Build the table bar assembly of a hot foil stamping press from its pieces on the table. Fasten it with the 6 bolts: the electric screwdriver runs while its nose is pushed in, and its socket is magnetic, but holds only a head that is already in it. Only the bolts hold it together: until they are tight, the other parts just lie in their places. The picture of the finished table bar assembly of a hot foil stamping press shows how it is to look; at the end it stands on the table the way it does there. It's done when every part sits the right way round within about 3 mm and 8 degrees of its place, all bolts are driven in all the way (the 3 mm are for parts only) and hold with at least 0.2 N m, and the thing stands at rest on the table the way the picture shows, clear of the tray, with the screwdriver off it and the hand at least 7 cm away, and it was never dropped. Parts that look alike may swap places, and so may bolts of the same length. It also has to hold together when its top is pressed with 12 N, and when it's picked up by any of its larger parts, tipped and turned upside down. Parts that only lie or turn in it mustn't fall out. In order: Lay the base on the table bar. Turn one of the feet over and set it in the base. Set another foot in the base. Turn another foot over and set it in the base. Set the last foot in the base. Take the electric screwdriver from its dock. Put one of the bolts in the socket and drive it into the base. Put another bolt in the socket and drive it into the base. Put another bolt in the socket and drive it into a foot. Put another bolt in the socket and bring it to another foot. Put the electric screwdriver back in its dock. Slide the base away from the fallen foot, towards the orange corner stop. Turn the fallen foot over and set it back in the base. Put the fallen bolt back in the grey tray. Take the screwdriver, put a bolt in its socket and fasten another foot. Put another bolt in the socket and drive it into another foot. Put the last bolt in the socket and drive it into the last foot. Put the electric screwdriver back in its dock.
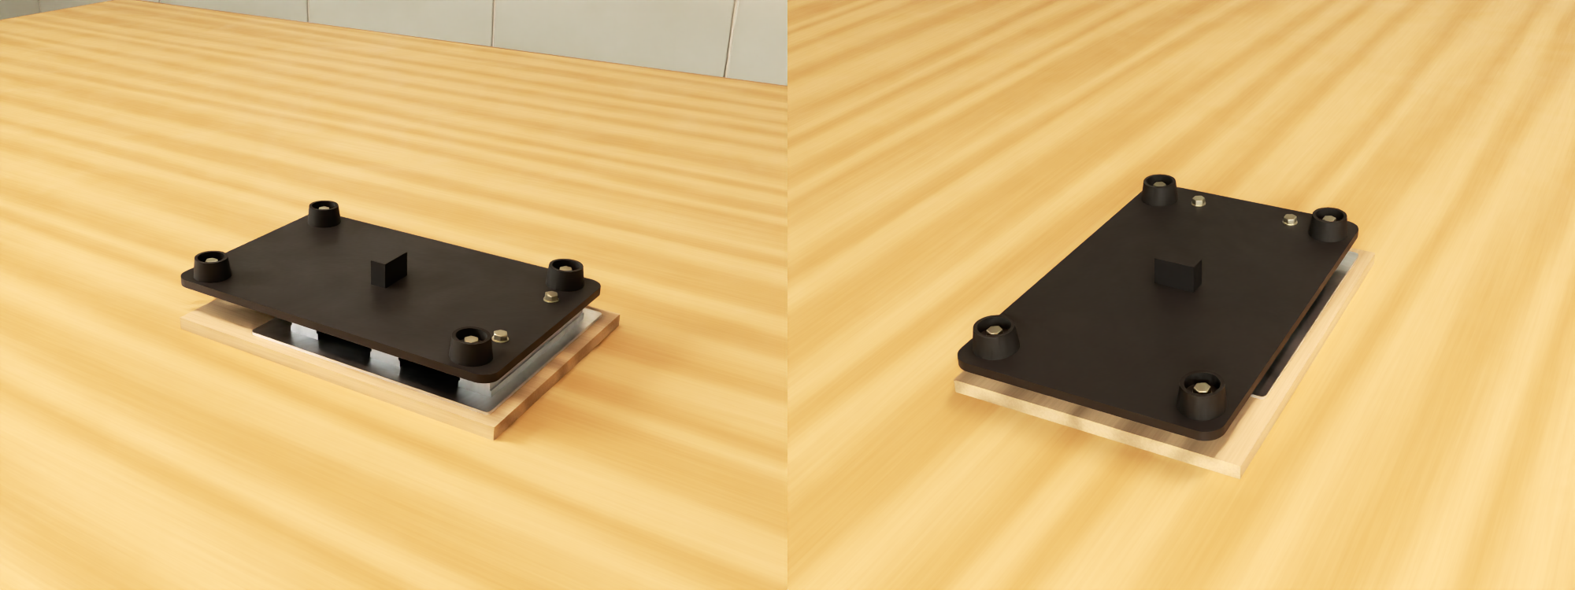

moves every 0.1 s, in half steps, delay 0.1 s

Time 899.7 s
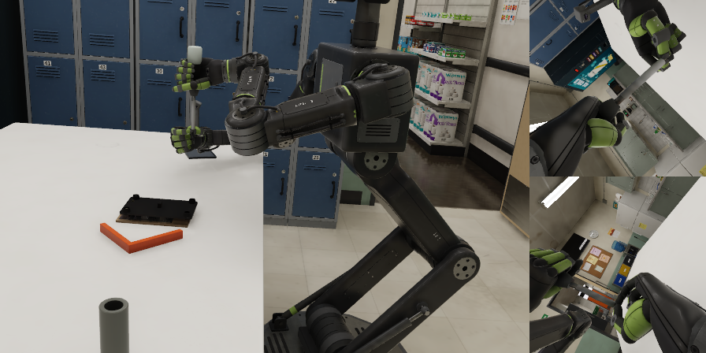C518 R459584595549472417414500449000t518541606i519553608m507545563r489543556l478542551e522600684 L445549587419506441557483420000t535437603i520463569m506464569r491469566l479471564e498563525

Rt503511493i502490494
Rt502508495i501492496 Lr499489484
Rt502507496i501494497 Lm499491487
Rt502505496i501495497
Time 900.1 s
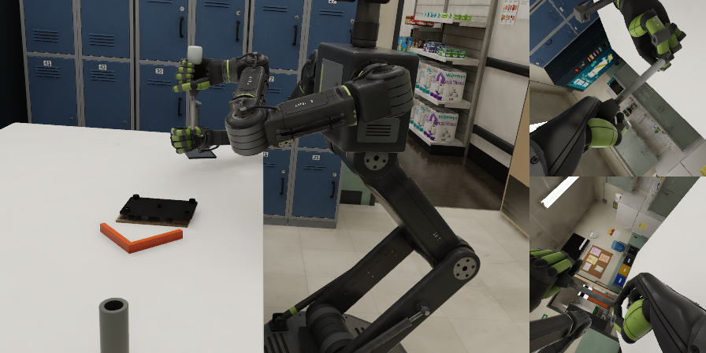C518 R459584595549472417414500449000t518541606i519553608m507545563r489543556l478542551e522600684 L445549587419506441557483420000t535437603i520463569m506464569r491469566l479471564e498563525

Rt502504497i501496498
Rt501504497i501497498
R502504498t500503498m500500501r500499500l501499501
R502510498r500499501 L502498498l499489482
